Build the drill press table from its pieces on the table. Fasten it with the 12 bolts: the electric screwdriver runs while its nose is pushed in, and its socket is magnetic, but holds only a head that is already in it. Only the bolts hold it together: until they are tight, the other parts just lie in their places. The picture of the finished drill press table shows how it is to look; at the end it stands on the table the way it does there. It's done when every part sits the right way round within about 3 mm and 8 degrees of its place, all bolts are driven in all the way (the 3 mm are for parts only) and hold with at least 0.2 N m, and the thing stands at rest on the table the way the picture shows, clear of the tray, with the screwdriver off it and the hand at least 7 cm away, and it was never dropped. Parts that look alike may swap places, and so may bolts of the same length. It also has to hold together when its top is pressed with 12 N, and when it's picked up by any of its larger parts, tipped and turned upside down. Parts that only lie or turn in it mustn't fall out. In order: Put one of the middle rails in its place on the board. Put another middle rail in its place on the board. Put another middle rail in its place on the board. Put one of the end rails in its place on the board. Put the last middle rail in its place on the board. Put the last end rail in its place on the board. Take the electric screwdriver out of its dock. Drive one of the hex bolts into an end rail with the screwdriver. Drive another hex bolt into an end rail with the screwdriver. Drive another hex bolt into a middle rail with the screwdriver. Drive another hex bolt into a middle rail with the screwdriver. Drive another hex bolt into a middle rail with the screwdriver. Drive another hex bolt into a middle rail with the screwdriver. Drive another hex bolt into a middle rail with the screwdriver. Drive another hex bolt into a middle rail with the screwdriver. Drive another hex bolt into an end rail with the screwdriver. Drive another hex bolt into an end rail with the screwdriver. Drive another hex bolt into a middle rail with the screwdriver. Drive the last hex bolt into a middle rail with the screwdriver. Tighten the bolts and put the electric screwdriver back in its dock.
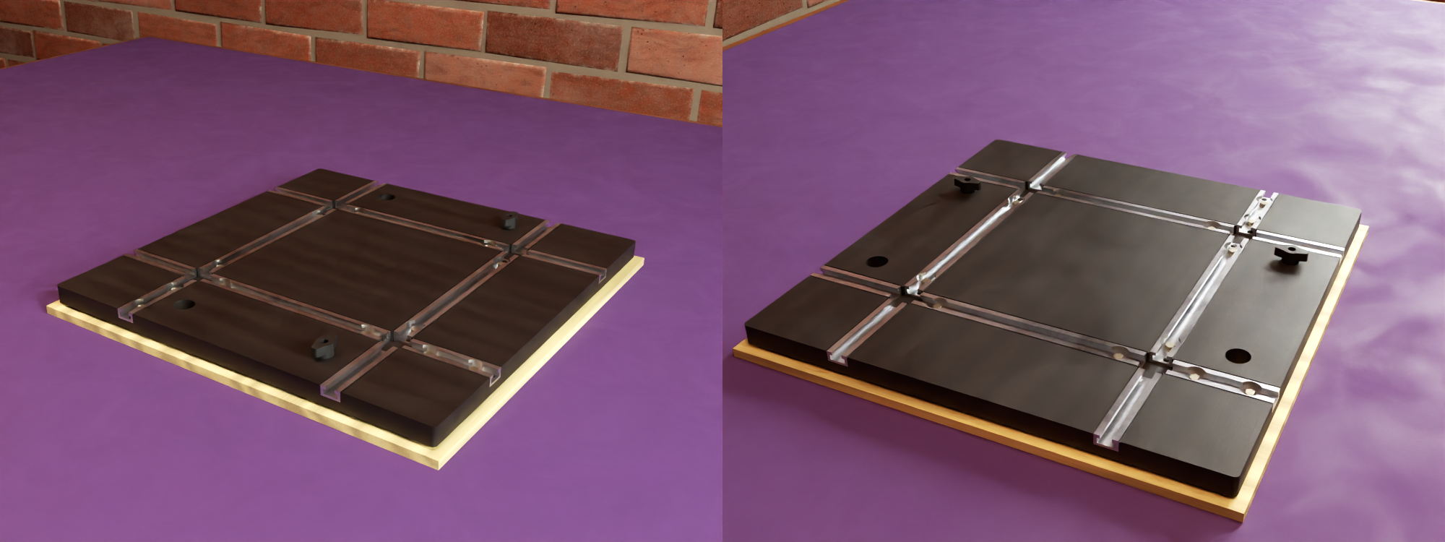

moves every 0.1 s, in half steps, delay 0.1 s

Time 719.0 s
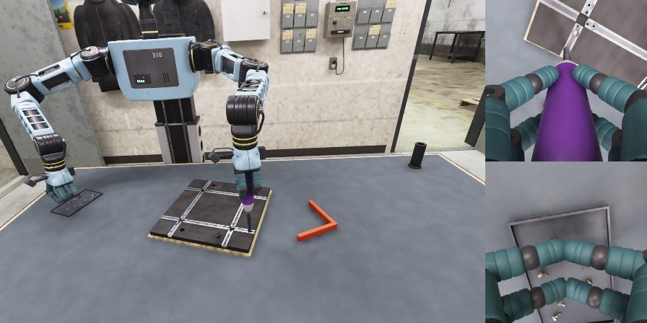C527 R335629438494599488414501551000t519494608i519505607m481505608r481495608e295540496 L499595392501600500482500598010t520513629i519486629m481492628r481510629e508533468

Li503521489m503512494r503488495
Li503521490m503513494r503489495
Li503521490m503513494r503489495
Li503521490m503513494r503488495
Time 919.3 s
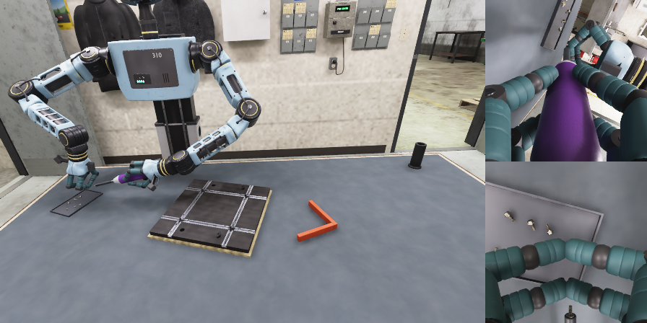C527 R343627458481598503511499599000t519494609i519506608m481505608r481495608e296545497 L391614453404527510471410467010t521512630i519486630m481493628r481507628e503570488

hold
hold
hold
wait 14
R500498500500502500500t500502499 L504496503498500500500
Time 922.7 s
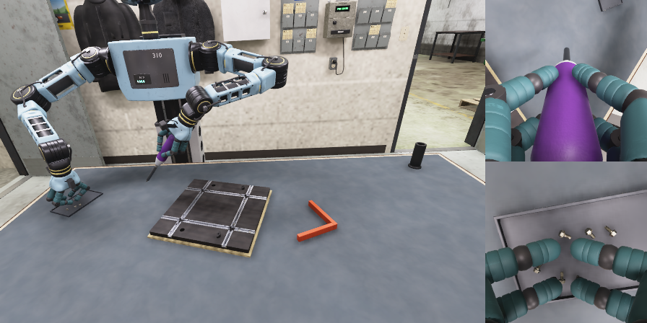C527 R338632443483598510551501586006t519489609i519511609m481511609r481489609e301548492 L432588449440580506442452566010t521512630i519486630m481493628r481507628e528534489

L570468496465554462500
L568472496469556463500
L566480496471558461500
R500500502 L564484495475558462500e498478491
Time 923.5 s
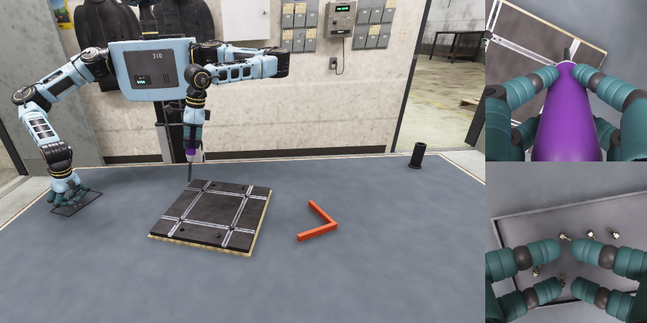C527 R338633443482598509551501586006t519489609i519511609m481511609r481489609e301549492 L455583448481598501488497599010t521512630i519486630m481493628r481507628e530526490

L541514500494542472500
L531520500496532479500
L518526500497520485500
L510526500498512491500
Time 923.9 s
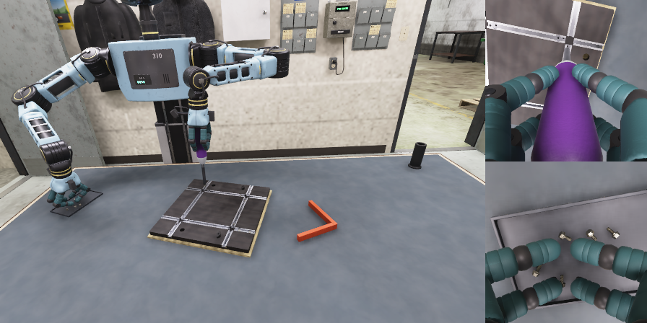C527 R338633443482598509551501586006t519489609i519511609m481511609r481489609e301549492 L462586447495600500511501599010t521512630i519486630m481493628r481507628e529526489

L504520503
L502514502
hold
hold
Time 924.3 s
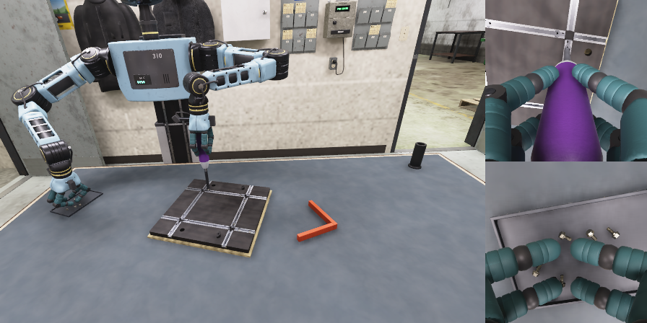C527 R338633443482598509551501586006t519489609i519511609m481511609r481489609e301549492 L463590447498600499515501599010t521512630i519486630m481493628r481507628e529527488

hold
hold
hold
hold
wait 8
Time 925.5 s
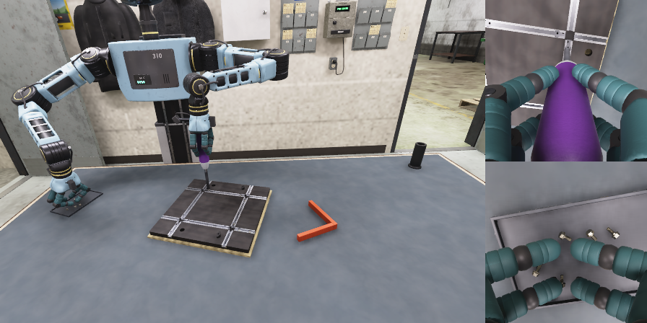C527 R338633443482598509551501586006t519489609i519511609m481511609r481489609e301549492 L463590447498600499515501599010t521512630i519486630m481493628r481507628e529528488

hold
hold
hold
hold
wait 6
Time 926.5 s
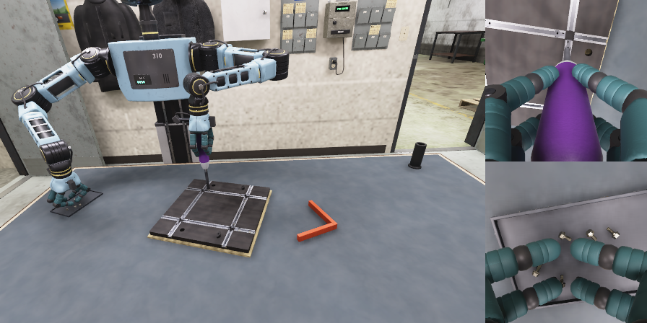C527 R338633443482598509551501586006t519489609i519511609m481511609r481489609e301549492 L463590447498600499515501599010t521512630i519486630m481493628r481507628e529528488

hold
hold
hold
hold
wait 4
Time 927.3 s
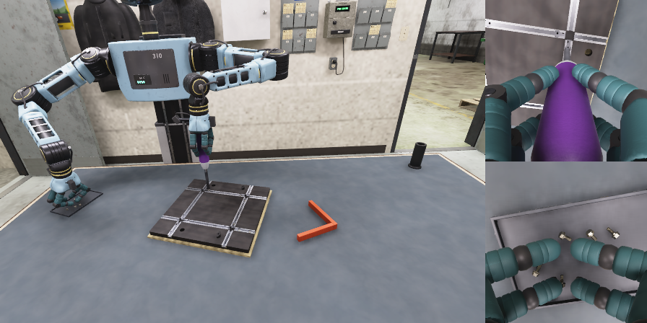C527 R338633443482598509551501586006t519489609i519511609m481511609r481489609e301549492 L463590447498600499515501599010t521512630i519486630m481493628r481507628e529528488

hold
hold
hold
hold
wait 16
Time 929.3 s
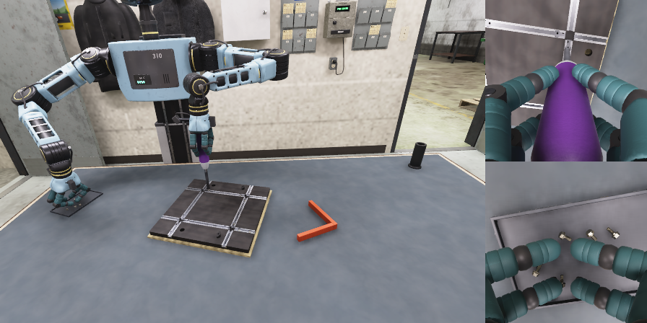C527 R338633443482598509551501586006t519489609i519511609m481511609r481489609e301549492 L463590447498600499515501599010t521512630i519486630m481493628r481507628e529528488

hold
hold
hold
hold
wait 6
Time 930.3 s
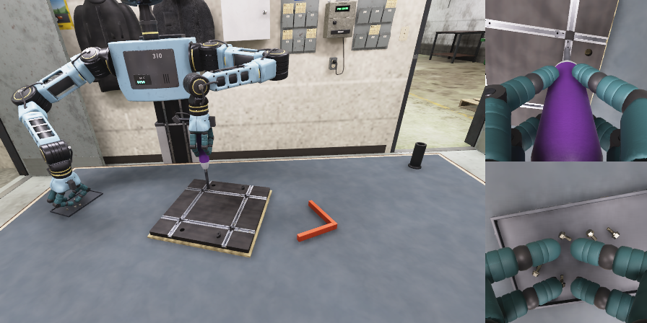C527 R338633443482598509551501586006t519489609i519511609m481511609r481489609e301549492 L463590447498600499515501599010t521512630i519486630m481493628r481507628e529528488

hold
hold
hold
hold
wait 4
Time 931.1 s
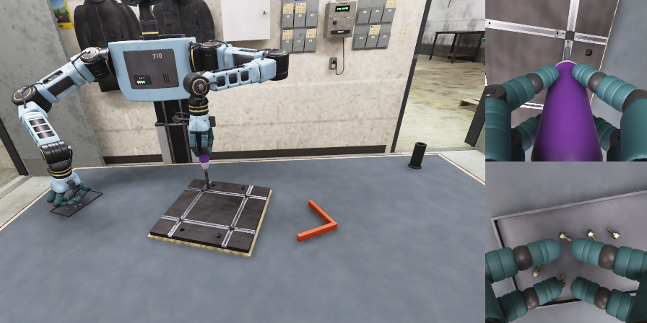C527 R338633443482598509551501586006t519489609i519511609m481511609r481489609e301549492 L463590447498600499515501599010t521512630i519486630m481493628r481507628e529528488

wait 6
R500500500 L497498504
R499502496500502500500 L497500505
R499504496500504500500 L496504507
R498506498 L499506506
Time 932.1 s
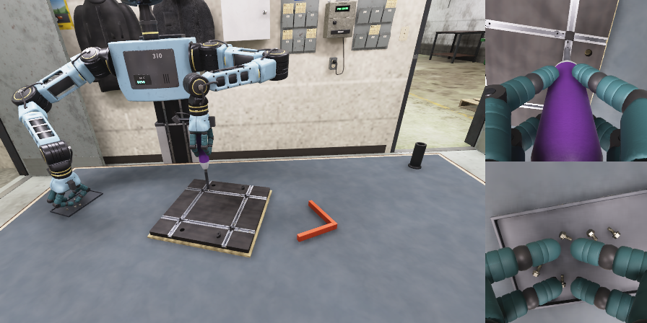C527 R338633443482598509551501586006t519489609i519511609m481511609r481489609e301549492 L463590447498600499515501599010t521512630i519486630m481493628r481507628e529528488

R500510500 L499504504
R502510502 L500502502
R502508502 L500502502
R500506502t500501500i500499500m500499500r500501500 L502502502
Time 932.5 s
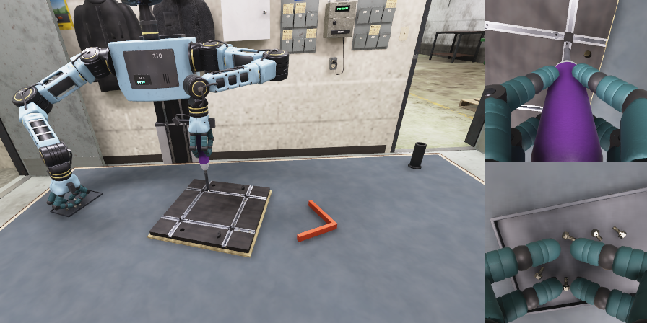C527 R338635442483598510552501585006t519489609i519511609m481511609r481489609e302550491 L462591448498600499515501599010t521512630i519486630m481493628r481507628e529528488

Ri500498499m500498499r500502499 L502502502
Rt500502499i500496498m500496498r500504498 L502502502
Rt500502499
Ri500497498 L500502502
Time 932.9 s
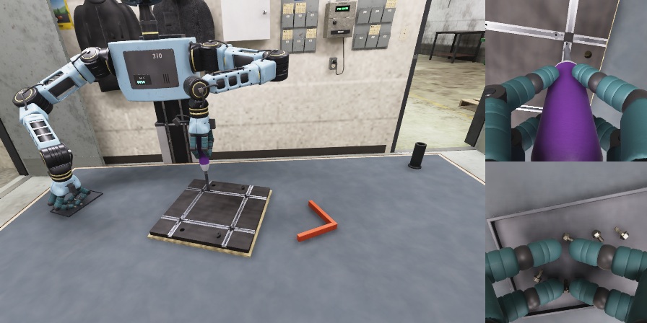C527 R338636442483598510552501585003t519490609i519509608m481510608r481491608e302550491 L463592448498600499515501599010t521512630i519486630m481493628r481507628e529528488

Rt500502499i500498499m500498499r500502499 L500504502
Ri500498499
L500506502
Rt500501500m500498500r500502500 L500506500
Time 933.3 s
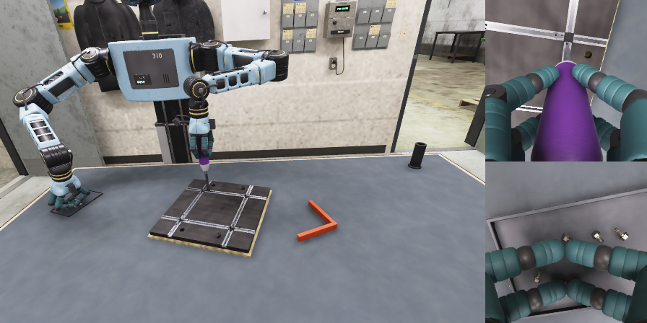C527 R338636443483598510552501585000t519492608i519506607m481507607r481493607e302550491 L462592448498600499515501599010t521512630i519486630m481493628r481507628e529528488

Ri500499500
Rt500501500 L502506502
Rt500501500i500498500r500502499
Rm500498499
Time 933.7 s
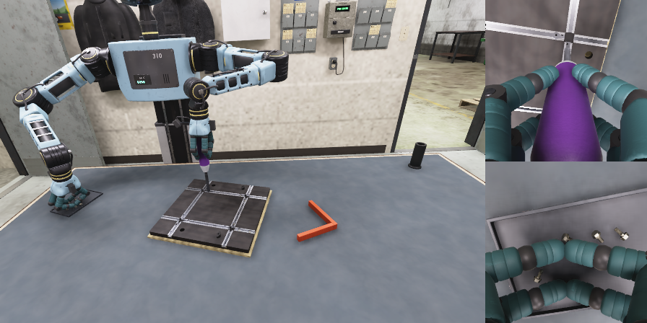C527 R338636442483598510552501585000t519492608i519506607m481506608r481494608e302550491 L463593447498600499515501599010t521512630i519486630m481493628r481507628e529529488

Rt500502499
Rt500502499i500498499
hold
Rr500502499
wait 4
